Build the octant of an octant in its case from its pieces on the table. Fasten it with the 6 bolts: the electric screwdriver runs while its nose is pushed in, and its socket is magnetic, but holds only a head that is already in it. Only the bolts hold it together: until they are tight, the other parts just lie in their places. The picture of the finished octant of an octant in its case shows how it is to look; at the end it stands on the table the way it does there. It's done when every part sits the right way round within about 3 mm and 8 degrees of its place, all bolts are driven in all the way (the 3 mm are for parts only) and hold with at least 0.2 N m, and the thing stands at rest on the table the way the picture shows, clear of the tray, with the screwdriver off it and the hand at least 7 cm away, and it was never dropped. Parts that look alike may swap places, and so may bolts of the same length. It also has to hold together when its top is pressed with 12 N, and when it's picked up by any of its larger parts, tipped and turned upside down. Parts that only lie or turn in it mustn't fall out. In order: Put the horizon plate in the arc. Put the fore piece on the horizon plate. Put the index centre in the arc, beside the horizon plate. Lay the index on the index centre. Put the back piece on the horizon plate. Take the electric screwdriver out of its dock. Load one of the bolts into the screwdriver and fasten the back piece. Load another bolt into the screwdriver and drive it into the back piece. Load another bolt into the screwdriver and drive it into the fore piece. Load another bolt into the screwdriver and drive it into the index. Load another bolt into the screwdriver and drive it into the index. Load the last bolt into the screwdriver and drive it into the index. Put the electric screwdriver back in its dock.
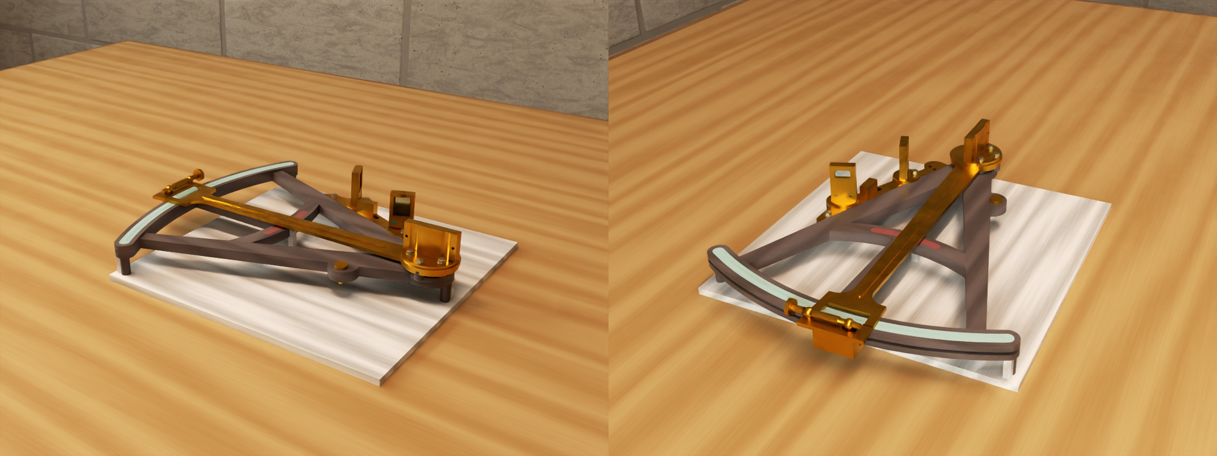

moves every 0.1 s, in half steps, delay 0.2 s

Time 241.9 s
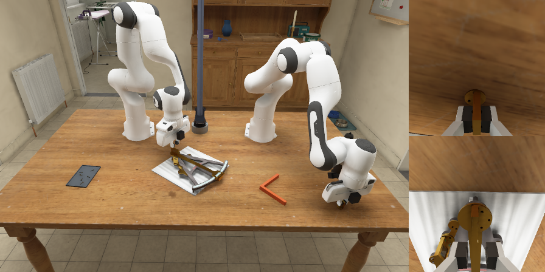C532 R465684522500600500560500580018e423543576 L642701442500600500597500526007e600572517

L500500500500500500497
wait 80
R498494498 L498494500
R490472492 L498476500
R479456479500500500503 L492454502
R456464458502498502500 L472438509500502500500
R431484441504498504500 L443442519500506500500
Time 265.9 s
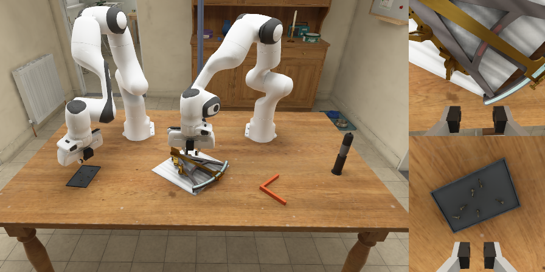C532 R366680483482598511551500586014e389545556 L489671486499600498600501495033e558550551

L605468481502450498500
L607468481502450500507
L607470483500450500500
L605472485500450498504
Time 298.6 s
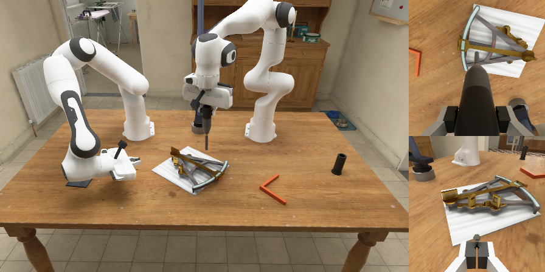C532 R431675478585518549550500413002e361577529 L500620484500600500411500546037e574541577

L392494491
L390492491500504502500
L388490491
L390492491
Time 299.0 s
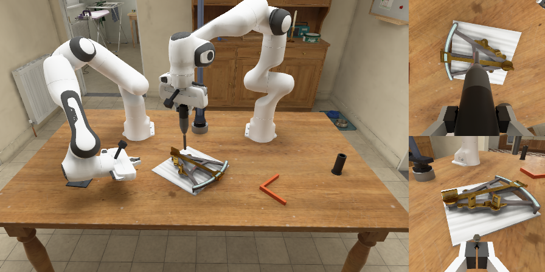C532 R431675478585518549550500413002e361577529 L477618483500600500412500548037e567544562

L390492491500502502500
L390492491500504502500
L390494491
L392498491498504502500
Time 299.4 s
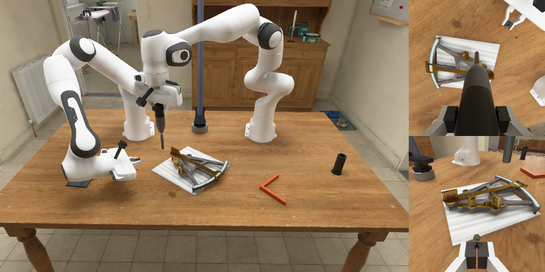C532 R431675478585518549550500413002e361577529 L454617481500600500413500550037e557553546

L408512492
L440534493
L470542495
L490524498
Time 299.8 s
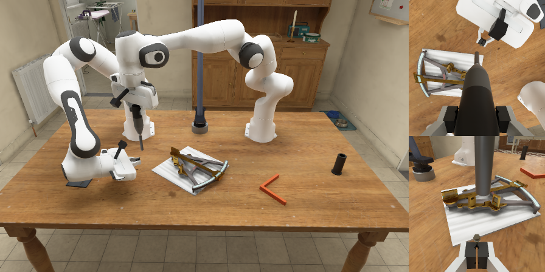C532 R431675478585518549550500413002e361577529 L433618479500600499414500552037e540568537

hold
L500492500
hold
hold
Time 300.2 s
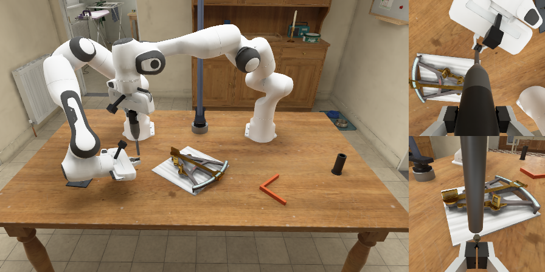C532 R431675478585518549550500413002e361577529 L431623479499600499414500552037e537572536

L500498500
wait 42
L500498500
L500502502
L500508502498500498500
L500512502
L500512502
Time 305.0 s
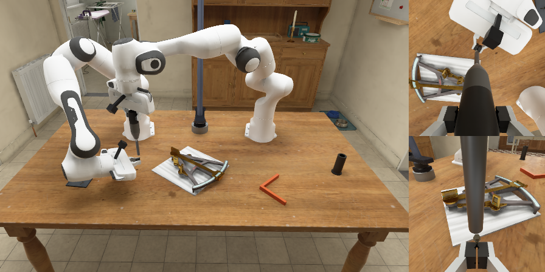C532 R431675478585518549550500413002e361577529 L431623479499600499414500552037e537572536

R500498500 L502510500
L500506500
L500504500
L500506500
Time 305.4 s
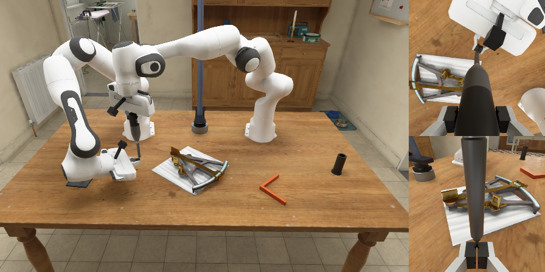C532 R431675478585518549550500413002e361577529 L431626479500600498414501552037e537572536

L500506500
hold
hold
hold
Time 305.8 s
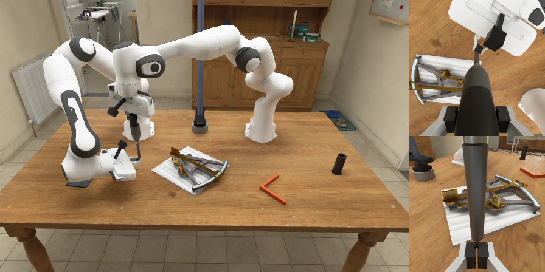C532 R431675478585518549550500413002e361577529 L431627479500600498414501552037e537572536

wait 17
L498502502
hold
L498502500
hold
L500502498
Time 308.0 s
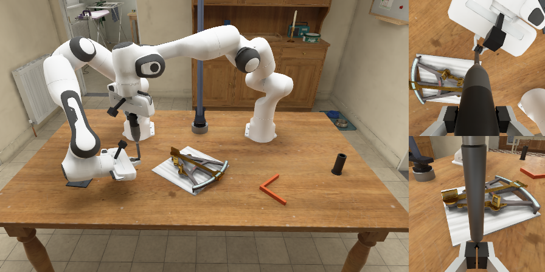C532 R431675478585518549550500413002e361577529 L431627479500600498414501552037e537572536

L500500498
L502500498
hold
L502500502
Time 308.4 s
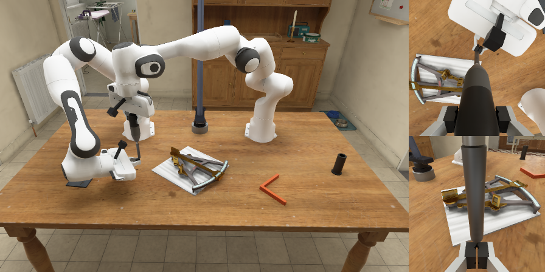C532 R431675478585518549550500413002e361577529 L431627479500600498414501552037e537572536

hold
L500500504
hold
L498502502
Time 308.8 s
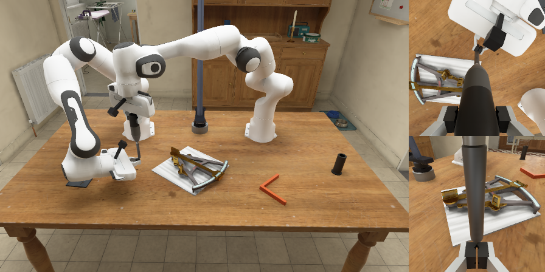C532 R431675478585518549550500413002e361577529 L431627479500600498414501552037e537571536

hold
L500502498
hold
hold
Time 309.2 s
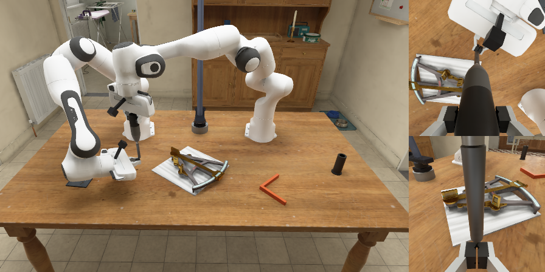C532 R431675478585518549550500413002e361577529 L431627479500600498414501552037e537572536

hold
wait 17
L500500500500504500500
L500500500500516500500
L500500500500528500500
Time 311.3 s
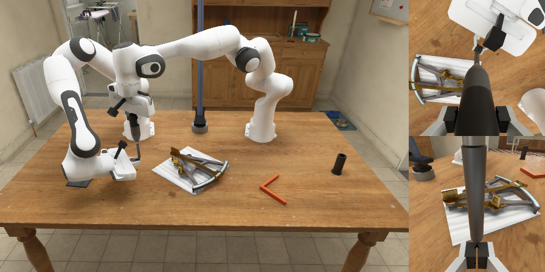C532 R431675478585518549550500413002e361577529 L431627479500600498414501552037e537572536

L500500500500542500500
L500500500500552500500
L500500498500558500500
L500500498500560500500
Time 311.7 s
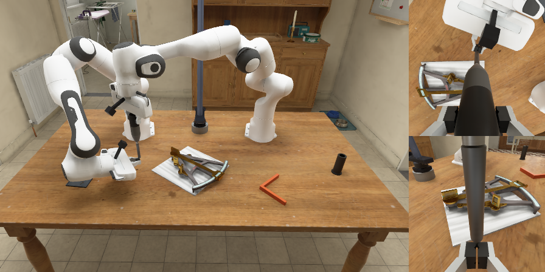C532 R431675478585518549550500413001e361577529 L431627479500600498426501568037e537572535

L500500500500560500500
L502500500500560502500
L502500498500560502500
L500498498500560500500
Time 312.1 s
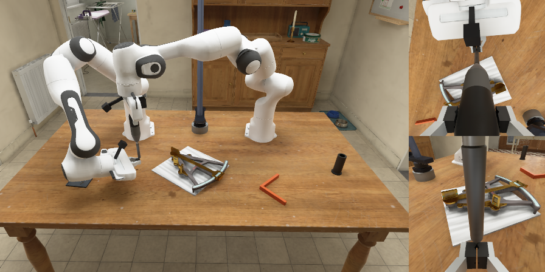C532 R431675478585518549550500413002e361577529 L431627479500600498463502593037e538572534

L500500498500560500500
L500500498500558500500e509506486
L500500496500552502500
L500498498500536500500
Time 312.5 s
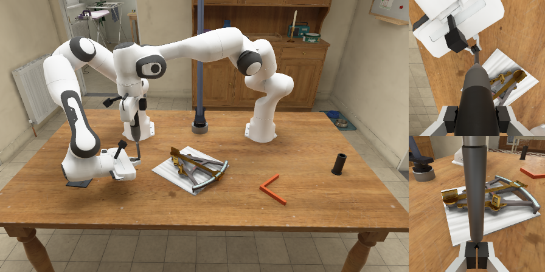C532 R431675478585518549550500413002e361577529 L431627479499600499508501600037e539573533

L500498498500504502500
L500498500500484500500
L500496500500482500500
L498496500498490500500
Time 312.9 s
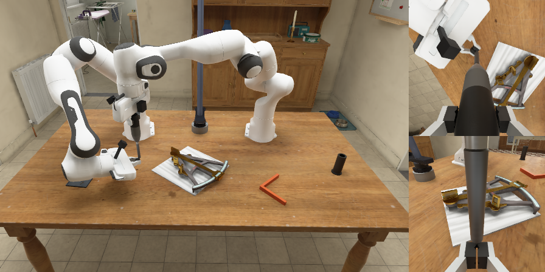C532 R431675478585518549550500413002e361576529 L431627478499600500532501595037e540574531

hold
hold
L500496500
hold
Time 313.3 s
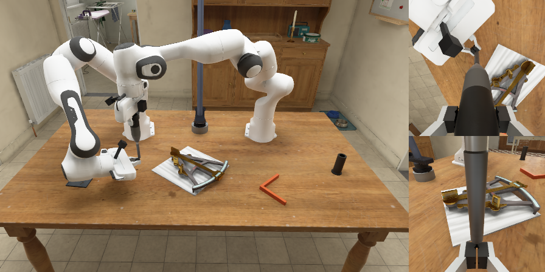C532 R431675478585517549550500413002e361577529 L431627478499600500524501597037e540574531

hold
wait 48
L500496500500498500500
L500496500500484500500
L500498500500470500500
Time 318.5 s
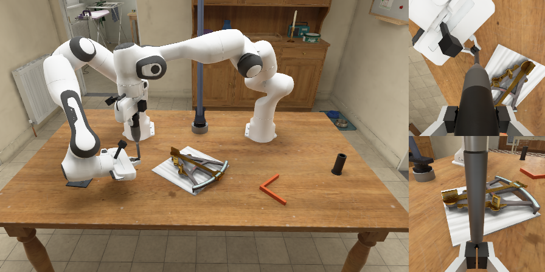C532 R431675478585517549550500413002e361577529 L431627478499600499523501597037e540574531

L500498502498486500500
L500500500498512500500
L500498500500518500500
R500502500500500500521
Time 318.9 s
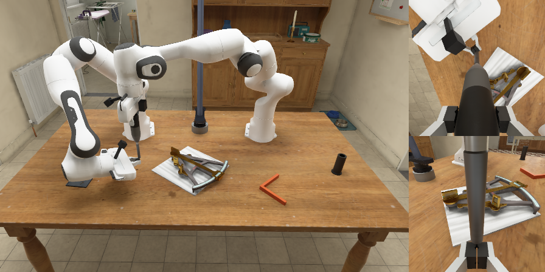C532 R431675478585518549550500413001e361577529 L431627479499600499513501599037e540573532

hold
hold
hold
hold
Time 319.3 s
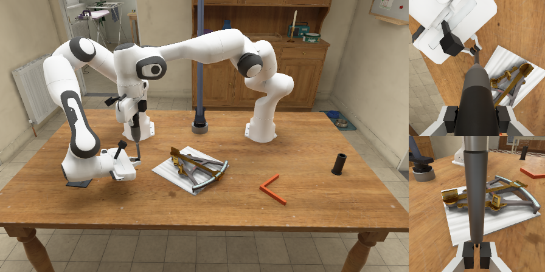C532 R431675478585517549550500413013e361577529 L431627478499600499519501598037e540573531

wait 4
R486496491e490504504
R469492482498500500503 L502498500
R449492478486496497500 L516496501500496500500
R441496479470490493496 L536492504500488500500
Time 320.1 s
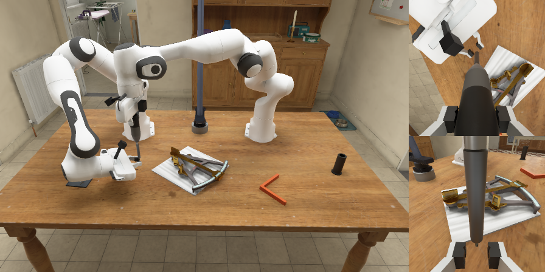C532 R430675478585518549550500414022e360577529 L431627478499600499519501598037e540573531

R447500485456484490500 L564498505500476500500
R462504496450480490491 L586512510500468500500
R474504505446478489500 L602520509502464500500
R474506507447480487500e489486523 L604522511502464498500
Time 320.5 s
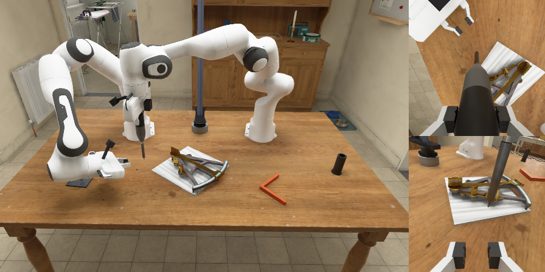C532 R419674474583524551555482419018e357578531 L438627479499600499510501599037e547567533

R472506505446480489500 L604520509502464498500
R472506505446480489497 L600518511502464498500
R474504503446478489507 L596518511500466498500
R472506505446478489500 L588522510500468496500
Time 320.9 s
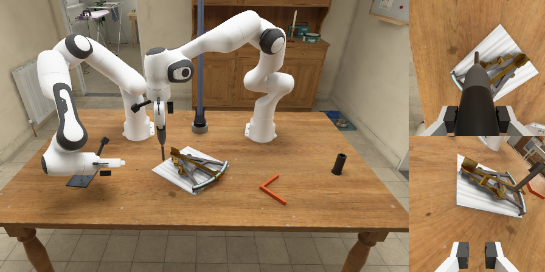C532 R413675475578537551563448442016e355575535 L459632481499600499483500599037e560553542

R474504505446476489500e488486531 L566530507502476496500
R472506505448474490500 L542536502502484498500
R472506505450472490500 L520542501
R472504505452470492497 L508542498
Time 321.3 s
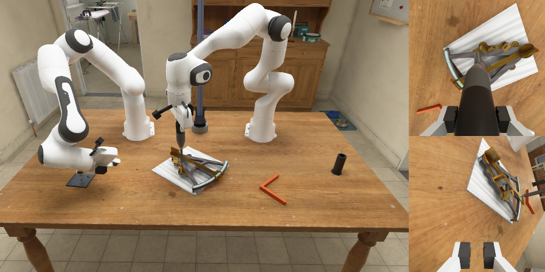C532 R407676475573550546564426479013e354571541 L477637483500600500461500592037e566547553

R470506507452470492500 L502540500500500500500
R470508505452468492497 L500532500
R470508505454466494500e485498525 L500518500
R472508503456462494500
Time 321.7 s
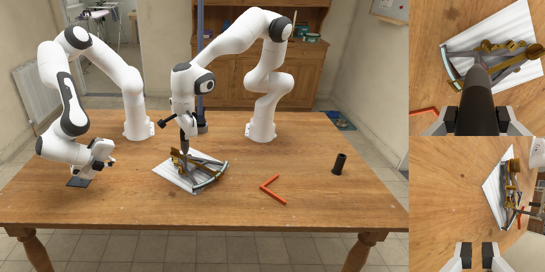C532 R401678477568561542558421521010e352569547 L480647483500600500458500591037e566548551

R472506505458462496500
R472506503458460496500
R472504505460458498500
R474506505460458498500
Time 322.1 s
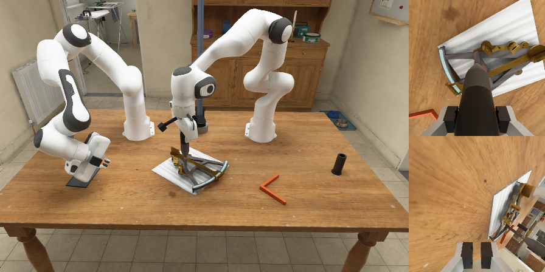C532 R395679477560571537543432560008e349569552 L480649483500600500458500591037e566548549

R472504503462458498500
R470506505464456498500
R470506505464454500500
R470506505466454500500
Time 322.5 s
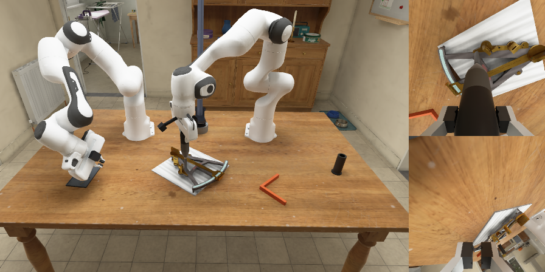C532 R389680478551580532517454587008e347568557 L480649483500600500458500591037e566548549

R472506503468452500500
R470506503470450501500e487506523
R472506505472450503500
R472506505474450503500
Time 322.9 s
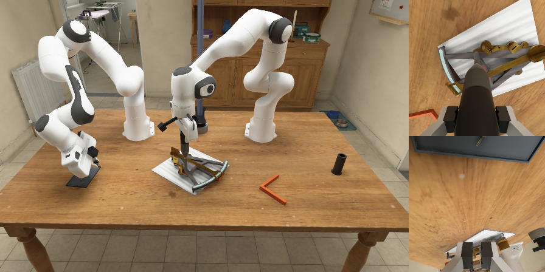C532 R383682479541587526484478596008e346568562 L480649483500600500458500591037e566548549

R472506505476448505500 L500498500
R470506505476448505500
R472504505478446507500
R472504507482446509500
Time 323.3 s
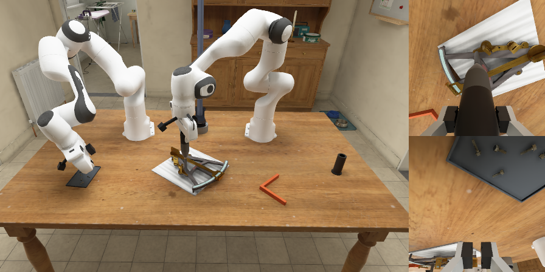C532 R376683480530593522448496586008e344569566 L480649483500600500458500591037e566548549

R474506505482446509500
R472506505482446509500
R472504505482446509500e495502522
R472502505481446511500
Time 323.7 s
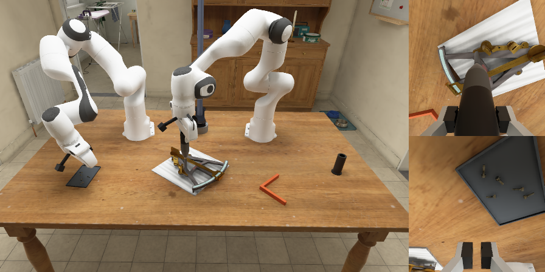C532 R370684481517597517418504558008e343568570 L480649483500600500458500591037e566548549

R470506505482446509500
R470510503484446509500
R476532503486458507500
R486556501490472506500
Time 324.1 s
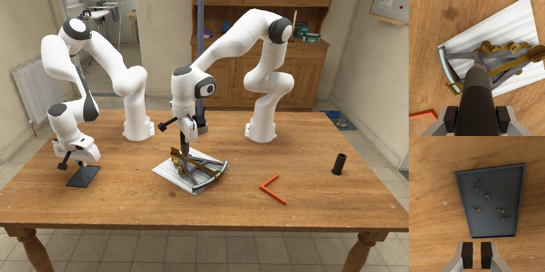C532 R364685482505600508402503519008e343568574 L480649483500600500458500591037e566548549

R492560502494486504500
R498544500
R500522500500500500500e488518493
hold
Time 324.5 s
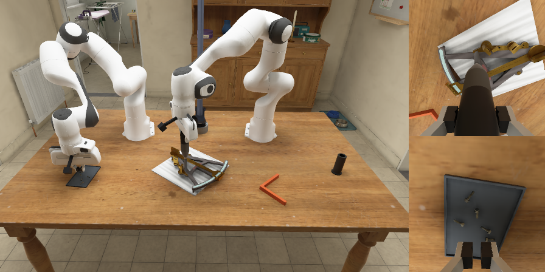C532 R360694482500600501400500495008e339573573 L480649483500600500458500591037e566548549

hold
R500500500 L500498500
hold
hold
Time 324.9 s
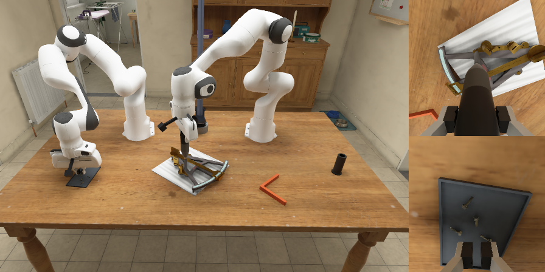C532 R360697482500600501400500495008e338575572 L480649483500600500458500591037e566548549

hold
hold
hold
hold
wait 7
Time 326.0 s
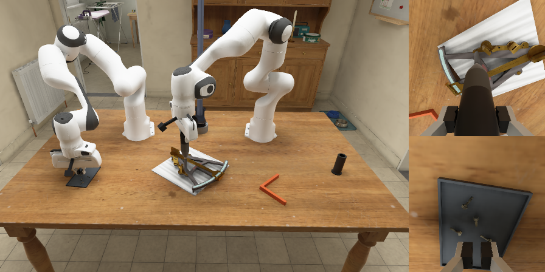C532 R360697482500600501400500495008e338575572 L480649483500600500458500591037e566548549

hold
hold
hold
hold
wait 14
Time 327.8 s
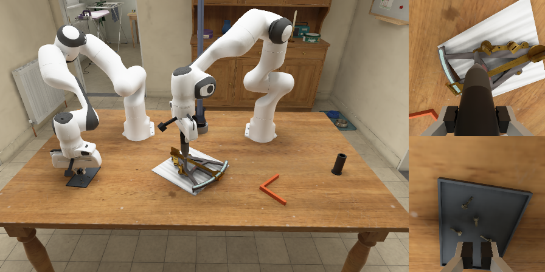C532 R360697482500600501400500495008e338575572 L480649483500600500458500591037e566548549

hold
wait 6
L498500502
L496502504498500498500
L498504502
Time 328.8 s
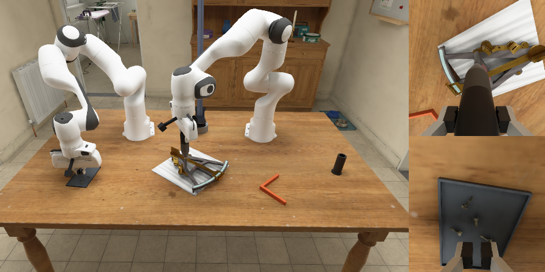C532 R360697482500600501400500495008e338575572 L480649483500600500458500591037e566548549

L500504500
hold
L500500500
hold
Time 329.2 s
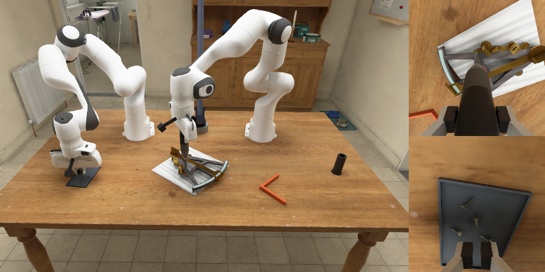C532 R360697482500600501400500495008e338575572 L479650484501600499458501591037e566549549

hold
hold
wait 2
L500504500
L500508500
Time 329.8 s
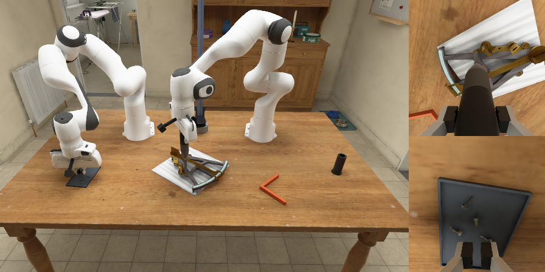C532 R360697482500600501400500495008e338575572 L479651484501600499458501591037e566549549

hold
hold
hold
hold
